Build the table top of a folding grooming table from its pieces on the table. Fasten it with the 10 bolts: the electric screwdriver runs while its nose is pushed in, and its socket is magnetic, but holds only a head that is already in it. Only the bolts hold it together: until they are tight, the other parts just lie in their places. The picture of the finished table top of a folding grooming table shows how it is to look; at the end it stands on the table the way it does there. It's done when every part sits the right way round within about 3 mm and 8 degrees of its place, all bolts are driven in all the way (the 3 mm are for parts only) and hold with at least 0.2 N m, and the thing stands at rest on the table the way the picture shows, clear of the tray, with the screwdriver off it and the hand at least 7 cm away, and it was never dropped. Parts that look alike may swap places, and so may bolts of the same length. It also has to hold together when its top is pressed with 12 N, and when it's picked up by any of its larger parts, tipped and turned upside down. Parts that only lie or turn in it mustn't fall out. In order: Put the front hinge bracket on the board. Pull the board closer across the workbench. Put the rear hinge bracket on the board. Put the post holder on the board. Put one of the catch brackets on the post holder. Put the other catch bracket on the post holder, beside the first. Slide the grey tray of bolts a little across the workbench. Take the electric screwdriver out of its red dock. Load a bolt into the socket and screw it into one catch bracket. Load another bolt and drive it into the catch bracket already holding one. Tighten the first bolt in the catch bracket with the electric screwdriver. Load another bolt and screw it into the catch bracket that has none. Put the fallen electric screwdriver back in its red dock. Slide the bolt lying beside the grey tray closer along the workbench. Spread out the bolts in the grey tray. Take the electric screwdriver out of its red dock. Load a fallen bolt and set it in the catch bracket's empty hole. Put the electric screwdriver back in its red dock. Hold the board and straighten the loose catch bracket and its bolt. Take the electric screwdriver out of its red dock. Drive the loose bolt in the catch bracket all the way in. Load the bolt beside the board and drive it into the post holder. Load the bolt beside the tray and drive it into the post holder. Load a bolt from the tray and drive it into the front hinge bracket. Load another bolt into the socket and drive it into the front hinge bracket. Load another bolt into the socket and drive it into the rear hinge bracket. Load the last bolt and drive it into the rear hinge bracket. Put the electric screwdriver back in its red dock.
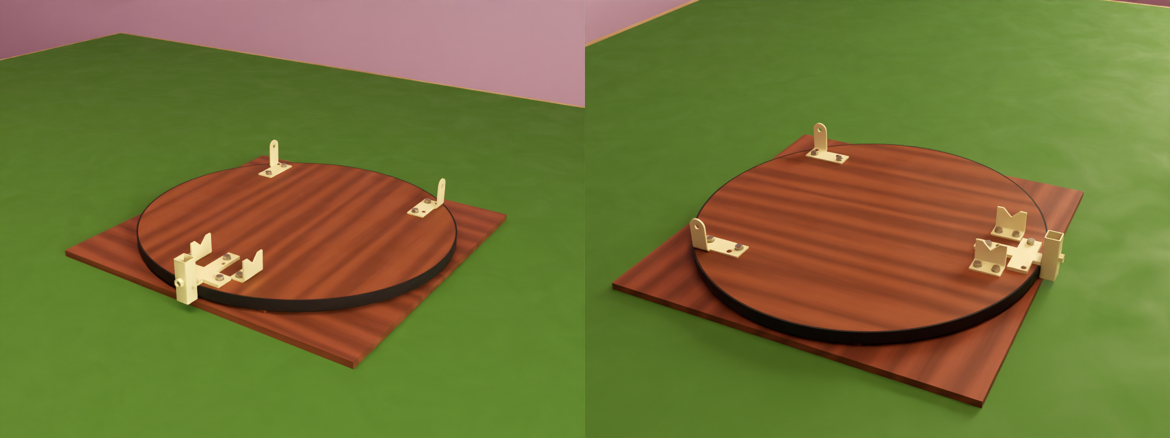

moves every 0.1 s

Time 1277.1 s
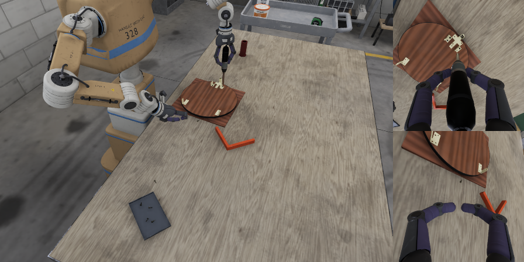C545 R481686453555574540583450476009t500487630i500512630e395610409 L532659531506600498591496540023t500521646i500480646e500570580

R486506453483489508500
R485506453484488508500
R484506452485487509500
R484507453485487509500
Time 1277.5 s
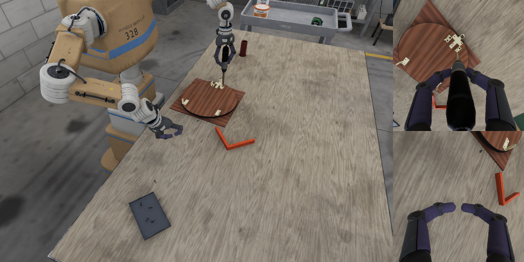C545 R474690432540587530591458503009t500487630i500512630e396604408 L532659531506600498591496540023t500521646i500480646e500570580

R484508454485487510500
R485508454486487510500
R486508454487487510500e525492504
R486507455488487510500
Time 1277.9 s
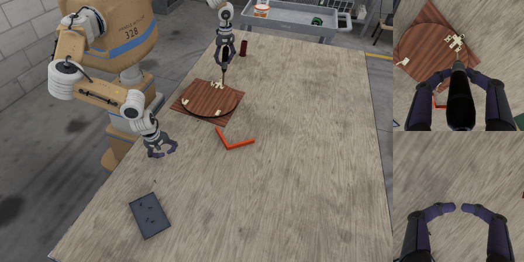C545 R469694414525595520592471525009t500487630i500512630e402602409 L532658531506600498591496540023t500521646i500480646e500570580

R486507455488486511500
R486508456488486511500 L499499502
R487506460490488510500
R488503466492490509500
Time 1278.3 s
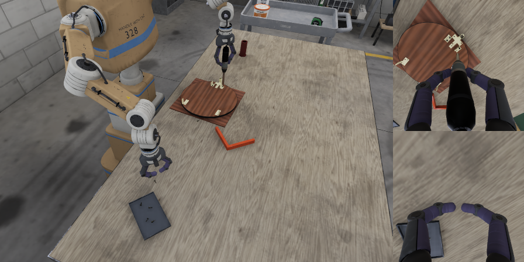C545 R462698392506600507587492549009t500487630i500512630e414601412 L532659531506600498591496540023t500521646i500480646e500570580

R492501476494492507500
R496500485495495504500
R498498494
hold
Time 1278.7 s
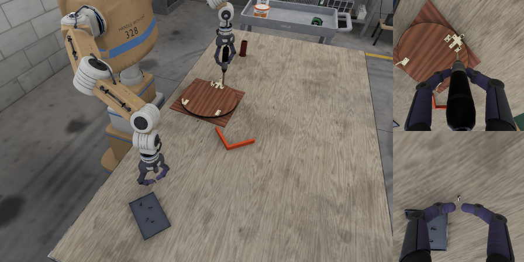C545 R460699386500600502584499554009t500487630i500512630e420602415 L532659531506600498591496540023t500521646i500480646e500570580

hold
hold
hold
hold
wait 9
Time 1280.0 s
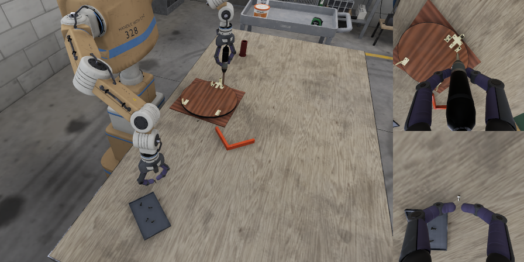C545 R460699386500600502584499554009t500487630i500512630e420602415 L532659531506600498591496540023t500521646i500480646e500570580

hold
hold
hold
hold
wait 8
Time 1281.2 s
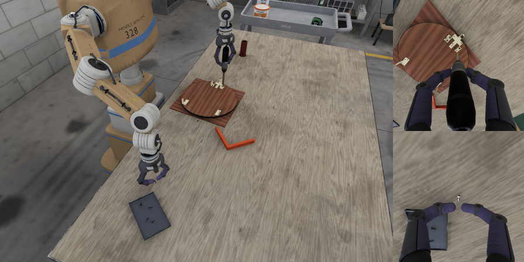C545 R460699386500600502584499554009t500487630i500512630e420602415 L532659531506600498591496540023t500521646i500480646e500570580

hold
hold
hold
hold
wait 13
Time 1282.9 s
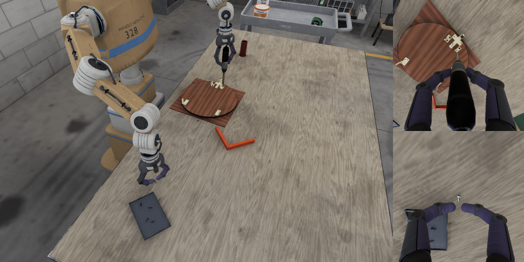C545 R460699386500600502584499554009t500487630i500512630e420602415 L532659531506600498591496540023t500521646i500480646e500570580

hold
hold
hold
Lt500475488
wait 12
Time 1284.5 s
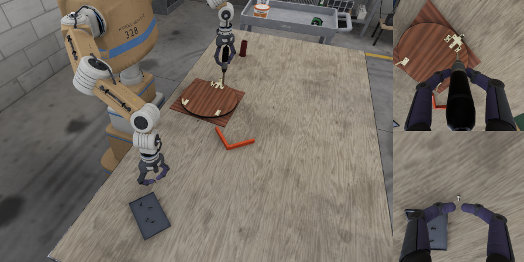C545 R460699386500600502584499554009t500487630i500512630e420602415 L532659531506600498591496540023t500520646i500480646e500570580

hold
hold
hold
hold
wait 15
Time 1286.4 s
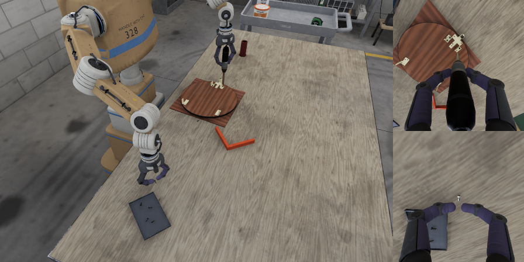C545 R460699386500600502584499554009t500487630i500512630e420602415 L532659531506600498591496540023t500520646i500480646e500570580

hold
hold
hold
hold
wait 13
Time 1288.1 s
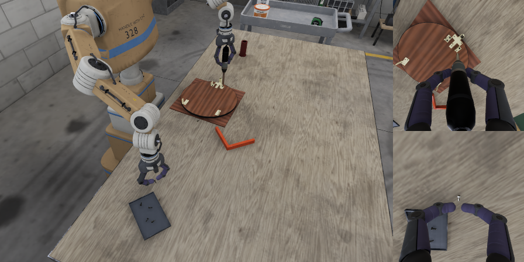C545 R460699386500600502584499554009t500487630i500512630e420602415 L532659531506600498591496540023t500520646i500480646e500570580

hold
hold
hold
hold
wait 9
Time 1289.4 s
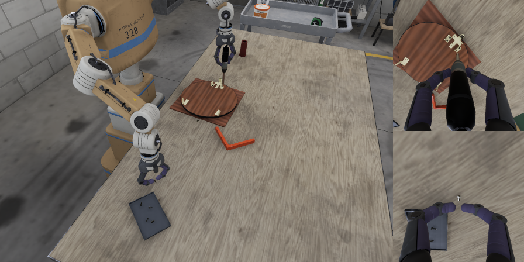C545 R460699386500600502584499554009t500487630i500512630e420602415 L532659531506600498591496540023t500520646i500480646e500570580

hold
hold
hold
hold
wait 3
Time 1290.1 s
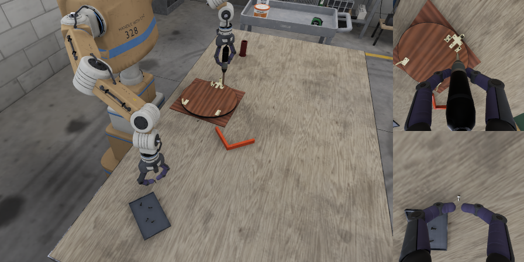C545 R460699386500600502584499554009t500487630i500512630e420602415 L532659531506600498591496540023t500520646i500480646e500570580

hold
hold
hold
hold
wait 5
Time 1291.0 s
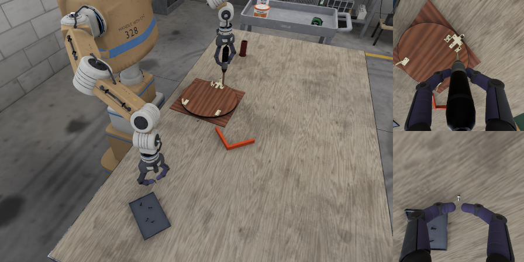C545 R460699386500600502584499554009t500487630i500512630e420602415 L532659531506600498591496540023t500520646i500480646e500570580

hold
hold
hold
hold
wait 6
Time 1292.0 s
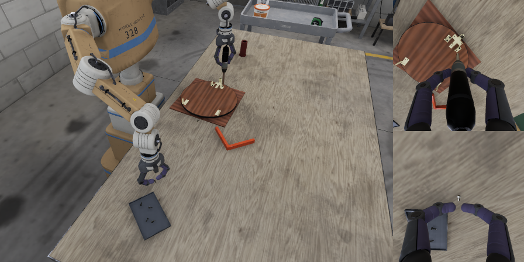C545 R460699386500600502584499554009t500487630i500512630e420602415 L532659531506600498591496540023t500520646i500480646e500570580

hold
hold
hold
hold
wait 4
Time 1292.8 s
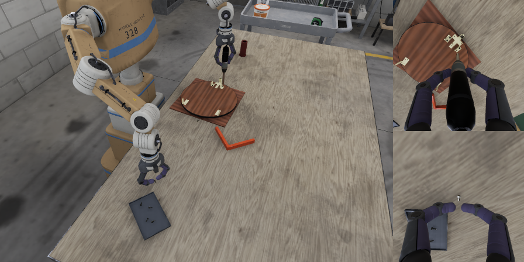C545 R460699386500600502584499554009t500487630i500512630e420602415 L532659531506600498591496540023t500520646i500480646e500570580

hold
hold
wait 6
L498501503
L495507505
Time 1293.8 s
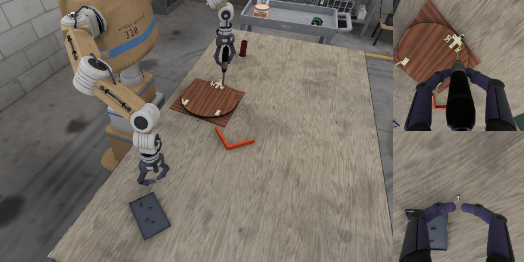C545 R460699386500600502584499554009t500487630i500512630e420602415 L532659531506600498591496540023t500520646i500480646e500570580

L494511507
R499498502 L497507505
L499503503
L499501502
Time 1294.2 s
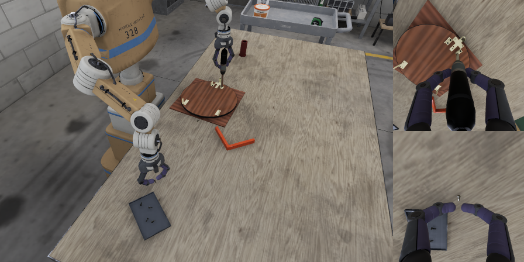C545 R460699386500600502584499554009t500487630i500512630e420602415 L531663533506600498591496540023t500520646i500480646e502572581

L499500502
L499499502
hold
hold
hold
hold
hold
hold
hold
hold
Lt500475489
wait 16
